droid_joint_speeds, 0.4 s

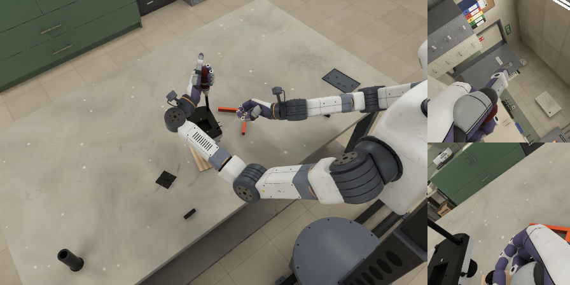R joints 41 6 -68 96 -4 -58 136, 556 186 190, 29 88 -39, 90 -39 -22, 0, tips 18 42 106, 19 53 107, 7 43 68, -10 42 60, -21 40 54. L joints 41 18 7 67 111 -83 20, 623 205 384, -34 -92 19, -94 32 -13, 0, tips 67 -95 79, 22 -41 78, 5 -39 76, -11 -36 71, -29 -45 74. Torso joints 719. Base. Camera -72 686 1165, 49 -30 -81, -59 -80 -6

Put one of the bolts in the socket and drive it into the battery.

[0.00, 0.00, 0.00, 0.00, 0.00, 0.00, 0.00, 1.00, 0.000, 0.000, 0.000, 0.000, 0.000, 0.000, 0.000, 0.000, 0.000, 0.000, 0.000, 0.000, 0.000, 0.000, 0.000, 0.02, 0.00, 0.00, -0.04, 0.00, -0.01, -0.02, 1.00, 0.000, 0.000, 0.000, 0.000, 0.000, 0.000, 0.000, 0.000, 0.000, 0.000, 0.000, 0.000, 0.000, 0.000, 0.000, 0.000, 0.000, 0.000, 0.000]
